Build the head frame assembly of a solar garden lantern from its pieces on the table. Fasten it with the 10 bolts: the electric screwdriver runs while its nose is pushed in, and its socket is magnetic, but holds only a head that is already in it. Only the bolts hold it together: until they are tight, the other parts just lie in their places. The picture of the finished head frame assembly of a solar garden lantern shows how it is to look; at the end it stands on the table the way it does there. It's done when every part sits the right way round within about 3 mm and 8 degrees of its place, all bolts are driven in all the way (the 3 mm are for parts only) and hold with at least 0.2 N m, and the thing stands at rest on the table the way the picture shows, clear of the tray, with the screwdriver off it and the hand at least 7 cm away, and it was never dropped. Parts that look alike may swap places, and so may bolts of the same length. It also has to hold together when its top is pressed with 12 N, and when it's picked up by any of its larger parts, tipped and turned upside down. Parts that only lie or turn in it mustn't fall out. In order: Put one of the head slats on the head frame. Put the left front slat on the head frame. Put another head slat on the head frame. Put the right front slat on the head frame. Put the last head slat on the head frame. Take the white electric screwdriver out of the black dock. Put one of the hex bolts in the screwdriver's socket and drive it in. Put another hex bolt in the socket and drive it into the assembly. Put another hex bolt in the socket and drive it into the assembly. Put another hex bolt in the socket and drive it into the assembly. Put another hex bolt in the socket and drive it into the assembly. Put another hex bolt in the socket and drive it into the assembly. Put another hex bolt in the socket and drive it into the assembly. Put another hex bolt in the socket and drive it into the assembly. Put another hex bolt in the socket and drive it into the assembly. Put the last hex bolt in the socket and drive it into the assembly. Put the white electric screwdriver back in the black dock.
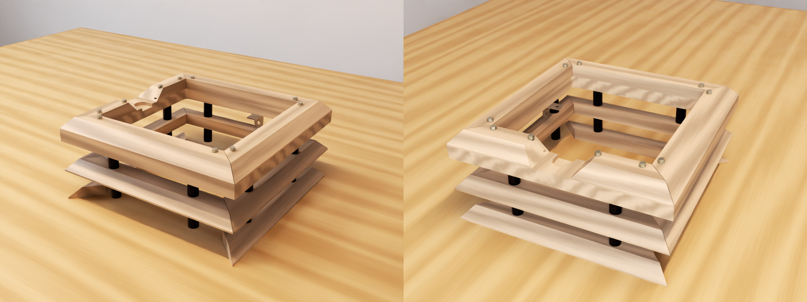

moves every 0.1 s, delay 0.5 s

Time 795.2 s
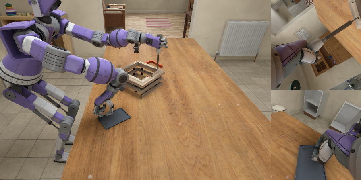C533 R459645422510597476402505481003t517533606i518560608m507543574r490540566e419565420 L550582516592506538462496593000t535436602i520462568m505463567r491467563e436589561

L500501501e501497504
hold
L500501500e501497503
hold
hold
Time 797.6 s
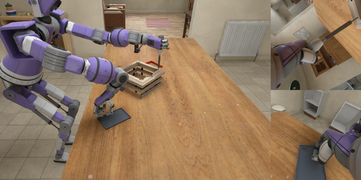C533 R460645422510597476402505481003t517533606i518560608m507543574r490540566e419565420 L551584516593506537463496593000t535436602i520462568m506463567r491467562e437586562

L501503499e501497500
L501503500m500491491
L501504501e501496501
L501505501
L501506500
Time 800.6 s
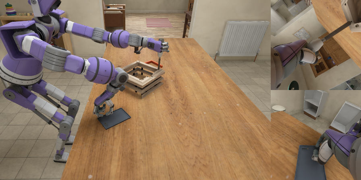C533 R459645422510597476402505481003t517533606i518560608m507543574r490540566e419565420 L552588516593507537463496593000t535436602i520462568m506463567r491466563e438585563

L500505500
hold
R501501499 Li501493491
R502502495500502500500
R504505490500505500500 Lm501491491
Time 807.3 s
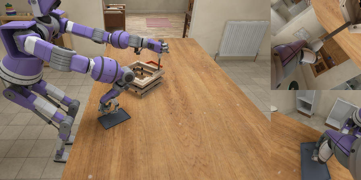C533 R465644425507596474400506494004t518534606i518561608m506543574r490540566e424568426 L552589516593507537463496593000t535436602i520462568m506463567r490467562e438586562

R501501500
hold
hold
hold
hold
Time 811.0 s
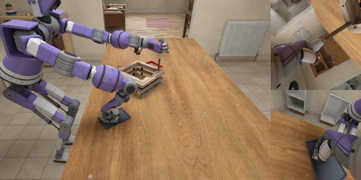C533 R466652417503596474401505510000t518538606i519553608m506543574r490540566e425575429 L552589516593507537463496593000t535436603i520462568m506463567r491467562e438586562

Rt500503499i500497499m500500497r500500497e501497501
R500499500m500500497r500500497
R500496500m500500497 Li500493491
R500493499m500500497r500501497
R500491500
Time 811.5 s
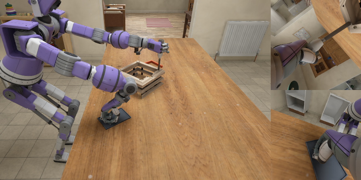C533 R466652417503596474401506510000t518539606i519552607m506543572r490540564e425575429 L552589516593507537463496593000t535436603i520462568m506463567r491467562e438586562

Rm500501498
Lt499498498i501493491
Lt499497498
R501500500
hold
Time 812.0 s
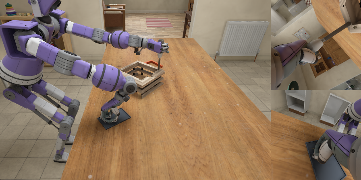C533 R466650417503596474401506510000t518539606i519552608m507544568r490541559e425573428 L552589516593507537463496593000t535436603i520462568m505463567r491467562e438586562

Lt499497498
Rt500502499
hold
Rt500501499m500499501r500500501 Lt499496498
Ri500498499 Li502493491
Rt500501500m500499502 Lm500491492
Rr500500501
Lt499499499
Rm500500501r500500501 Lt500499499
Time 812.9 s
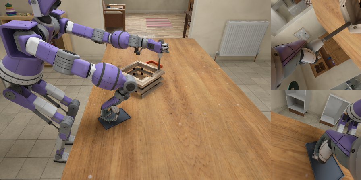C533 R466649417503596474401506510000t518539606i519552608m507545566r490541559e425573428 L552589516593507537463496593000t535436602i520462568m505463567r491466562e438586562

hold
Rr500499501 Lm500491491
Rm500500501
L500503500500499499500
L499501501500498499500i501493491e500501500
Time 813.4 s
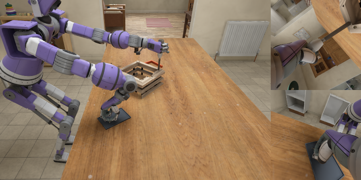C533 R466649417503596474401506510000t517539606i519551608m507543569r490541562e425573428 L552589516593507537463496593000t535436602i520462568m505463567r491466563e438586562

L498499501500497500500
L498498501500497500500
L498497500500497499500
L498495500
L499494499500499500500
L499494500i500493490
Le501496502
hold
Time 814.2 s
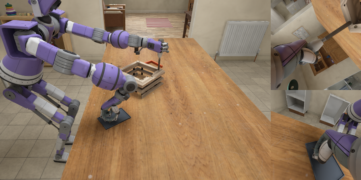C533 R466649417503596474401505510000t517539606i519551608m507543569r490541562e425573428 L551588516591506541459497591000t535436602i520462568m506463567r491466563e438586562

Lt499498499
hold
hold
hold
Lt499497499
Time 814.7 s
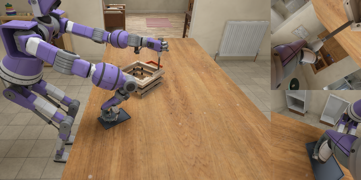C533 R466649417503596474401506510000t517539606i519551608m507543569r490541562e425573428 L551587516590506542458496591000t535436602i520462568m505463567r491466563e438585563

hold
Lt499497498i501493491
hold
hold
Lt499497498
hold
Lt498496498
hold
Li502493490r500491489
Lt499498498
Lt500499499m500491490
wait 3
Lr499490489
Li501493491
hold
Lm499491491
hold
Li500493490
hold
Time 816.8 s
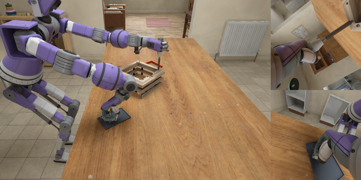C533 R466649417503596474401505510000t517539606i519551608m507543569r490541562e425573428 L551587516590506542458496591000t535436602i520462568m505463567r491467562e438585563

Lm500491491
hold
hold
Lr499490490
Lt499498499
Li501493491
Lt499497499
hold
hold
Lt499497498
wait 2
Lt499496497
R500497503501501500500 L500498499m501491491
R500493507502501500500 L500497499
R499488514505503499500 L499496500
R497484522507505499500 L497496502499500502500
R497481530510506498500 L496495503499500503500m500491491r498491489
R497480536512507498500 L494494503499500504500i502493490
R497481540514508498500e494490491 L490494505498501507500
R496482543514508497500 L485495506497502510500t499497498e502495523
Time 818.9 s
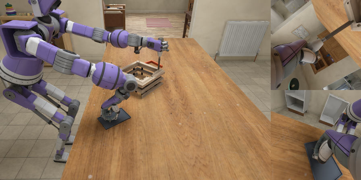C533 R466647420503597477401506513000t517539606i519551608m507543569r490541562e424571427 L551586516590506542458496591000t535435602i520462568m506463567r491466563e438584563

R495482545514508496500 L480498509497503513500t499499499
R495481545515509496500 L478494510496504513500t499499500
R494484545515509496500 L474502512496505515500m499491491r499490490
R496483545514508495500 L473501513496506515500
R496483545514508495500 L471501514495508515500i501493491r500490490
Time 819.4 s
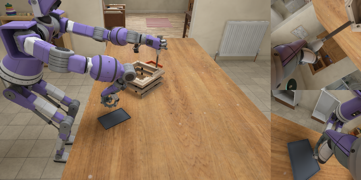C533 R465638438505600495403506525000t517539606i519551608m507543569r490541562e421566422 L547585518590514541459495591000t535435602i520462568m506463567r490467562e439584570

R495484545514509495500 L471501514495510514500
R495484544514509494500e491499492 L471502513495511512500
R494484544514509493500 L471503513494512511500
R495484544514508492500 L471502514493513509500
R495485546513508492500e495501496 L471504514493514507500i500493490
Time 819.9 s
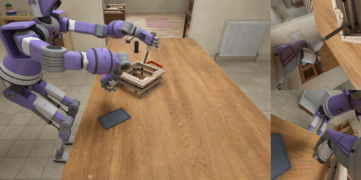C533 R464627465516597520410507542000t518539606i519551608m507543569r490541562e416565417 L532585524587540529471492595000t535436603i520462568m505463567r490467562e438581587

R495487546513509492500 L471503514493515504500
R495491547513509492500 L470504515493515502500
R494497546513508491500e501506501 L471505516492515500500m501491491
R494501546513508490500 L473505515492516498500
R495508545512508490500 L473506514492516496500t500498498
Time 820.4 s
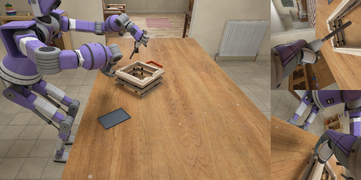C533 R462619487531588536417507556000t518539606i519551608m507543569r490541562e413565414 L518587530583555508492497600000t535436603i520462568m505463567r491466562e431583604

R497514542510508491500e511509510 L474505512492514495500
R497517537509507491500 L475504511492513493500t499497498
R497519533508506492500 L476505512493513492500
R496519529507505493500e517497518 L477505513493512491500i501493491e476518512
R497518523505504494500e518487520 L478505513493511491500t499497498m500491492
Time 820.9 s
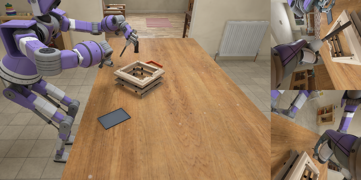C533 R461616512551572547428506569000t518539606i519551608m507543569r490541562e414568416 L503590537582553478521509597000t535436603i520462568m506463567r491466562e418589620

R495515518504502496500e512502514 L480505512493510491500
R494512516504502496500e501531505 L482504510493510491500
R496511514503503496500 L484506509493509491500
R499511513503504496500 L485507507493508491500t499497498m499491491r498491489
R499514514503503496500 L485510506494507492500
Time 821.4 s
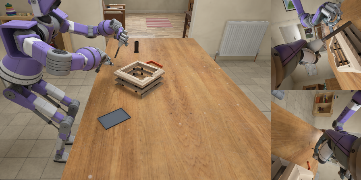C533 R460625531566556549438505578000t518539606i519551608m507543569r490541562e423567424 L488592543580534450547517587000t535435602i520462568m506463567r491466562e405599627

R499518517504503495500 L486510505495506492500
R498520519504504495500 L490510502496505494500i502493490
R497524518504504495500 L494511499498503497500e494507497
R497524515503503495500 L496510498499501499500t499496498m500491491
R498520511502502496500 L497509497t499498499r500490490
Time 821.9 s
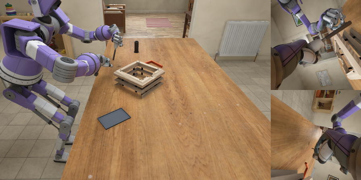C533 R459631538571550549441505581000t518539606i519551608m507543569r490541562e421588427 L480594546575516436562518576000t535435602i520462568m505463567r490466562e396610626

R498514506501502498500 L498508497500501500500t500499500
R499509502501501499500 L499506498
R500505500 L500504499
Lt499499499m500491491
hold
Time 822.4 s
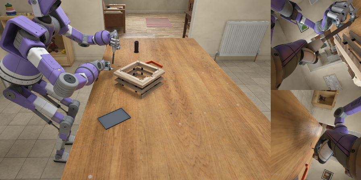C533 R458642547578541548446504584000t518539606i519551608m507543569r490541562e414609435 L475599546572506431568517572000t535435602i520462568m505463567r490467562e392614624

Li501493490
hold
L500499500501500500500
hold
hold
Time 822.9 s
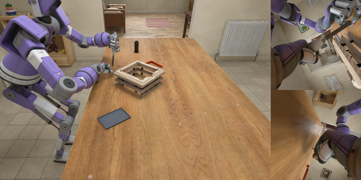C533 R458645548579539547447504585000t518539606i519551608m507543569r490541562e412612436 L475601546571505430568517571000t535436602i520462568m505463567r491466562e392616623

Li500493491
Lr498491490
hold
Lt499498499
R500501500 L499500500
R499503500 L499502499
R499506500 L499505498t499497499i501493491
R499506499 L499507496r500490490
R500505499 L499508496
R500504499 L499509496t499497498
R500503500 L499508496
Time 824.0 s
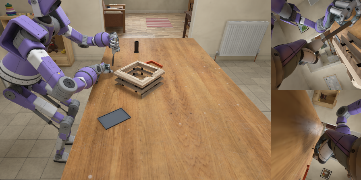C533 R458646548579539547447504585000t518539606i519551608m507543569r490541562e412612436 L475602545571505430568516571000t535436602i520462568m505463567r490467562e392616623

R499502500 L500506497i502493491
R499502500 L500504498
Lt499496497m501491491
Lt499498499
Lt500499499
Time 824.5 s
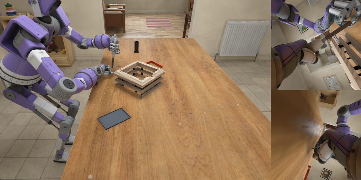C533 R458648548579539547447504585000t517539606i519551608m507543569r490541562e412613436 L474606543571505430568516571000t535435603i520462568m505463567r491466563e391618621

Lm500491491
hold
Li501493490
Lr498491489
hold
Lm499491491
Li500493491
Rt501503499i501497498
Rt501504498i501496497m500501499r500501499
Rm500501498r500501498 Lt499498499
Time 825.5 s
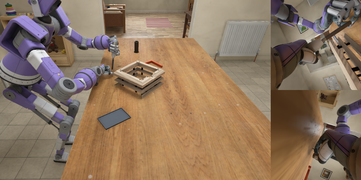C533 R458649548579539547447504585000t517539606i519551608m507543569r490541562e411613436 L474607543571505430568516571000t535436602i520462568m505463567r490467562e391618621

Ri501495497m500500497r500501497 Lr500490490
Rt501505498m500500497
Rm500500497r500501497 Lt499498499
Lt499497499
Rm500501498r500501498 Li501493490
Rm500501498
Lt498497498
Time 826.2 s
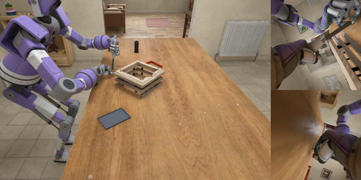C533 R458649548579539547447504585000t518539606i520551608m507544567r490542559e411613436 L474607543571505430568516571000t535436602i520462568m505463567r491466562e391618621

Rr500500499
Li502493491m501491491
Lt499497497
Lt499497498
Lt500499499
hold
Lt500499500r498490490
Lm499491490
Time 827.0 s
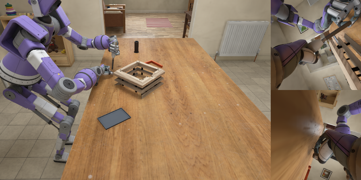C533 R458649548579539547447504585000t518539607i520551608m507545563r490543556e411613436 L474607543571505430568516571000t535436603i520462568m506463567r490466562e391618621

hold
Li501493490
hold
Lm500491491
hold
Lr499490490
Lt499498498i500493491
Lt499497498
L499500500500500500500
L493501500499499497500t499497498r500490490
L488502500499499494500e484513494
L489502501499499493500
L492503501499499495500t498497498i501493491e488513491
L496503500500499498500
L499503499e497506493
L501502498500500500500
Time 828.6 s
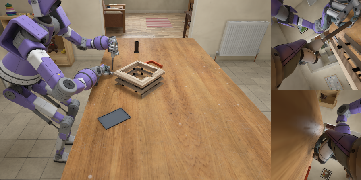C533 R458649548579539547447504585000t518539607i520551608m507545563r490543556e412613436 L471608543572499431569513572000t535435602i520462568m505463567r491466562e388621620

L501503498
L501504498i502493491r499491489
L500505499t499496498
L500506498
L500506498t500498499
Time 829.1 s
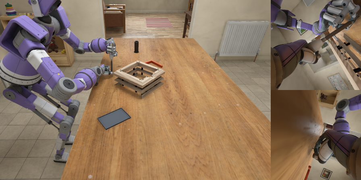C533 R458649548579539547447504585000t518539607i520551608m507545563r490543556e411613436 L470609543573496432568511572000t534435602i520462568m505463567r491466563e384626616

L500506498t500499500
hold
L499502499
L499497501
L499495502
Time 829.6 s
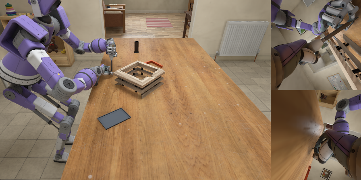C533 R458649548579539547447504585000t518539607i520551608m507545563r490543556e411613436 L470610543573497432568511572000t535435602i520462568m505463567r491467562e385626615

Rt501505498 L499495502
R501500500 L500494502r499490490
L500494501i501493490
L500495500t499499499
L500496500m501491491
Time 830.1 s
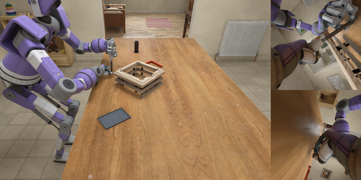C533 R457648548579539547447504585000t518539607i520551608m507545563r490543556e411613436 L469609543573497432568511572000t535436603i520462568m505463567r491467562e384626616

Lt499498498
hold
Li500493491
Lt499497499
Lm500491492
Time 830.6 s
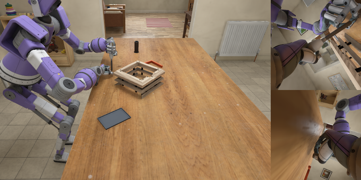C533 R458648548579539547447504585000t518539607i520551608m507545563r490543556e412613436 L469607543573496432568511572000t535436603i520462568m506463567r491466562e384626616

hold
Lt499497498
Lm499491491
hold
Li501493491
Lt499496497
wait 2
Lm500491491
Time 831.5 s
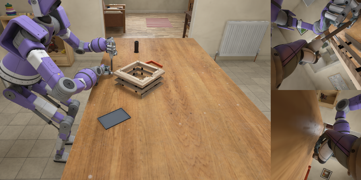C533 R458648548579539547447504585000t518539607i520551608m507545563r490543556e412613436 L469607543573496432568511572000t535435602i520462568m505463567r491466562e385625616

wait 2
Li502493490
hold
Lt498496498
Lt499498499
Lt499499500
Lt500499500
hold
Rt501504498
Rt501502499i500498498 L500499500
R499500500t500499500i500501500 L500498500i501493491
R498500500 L500497500t499498498
R498500499t500498500i500502500 L500495501
R498499499t500497500i500503500 L501492501m501491491e502495505
R497498498t500495500i500504500 L501489501t498497498
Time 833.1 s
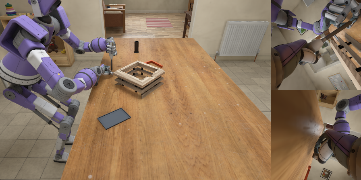C533 R458648548579539547447504585000t518539607i520551608m507545563r490543556e412613436 L469607543573496432568511572000t535436603i520462568m505463567r491466562e385625616

R494495496i499507500m500499505r500498504 L501486501
R492491495t500498500m500498507r500497506 L503483501i500493491m500491491
R491485491499501501500i499504500m500498508r500498508 L507478499501497500500t499499499
R492481487498503503500t500501500i499501500m499500506 L512476496501494500500t500499500e512491506
R495476480497505506500r500500504 L518474491502491501500
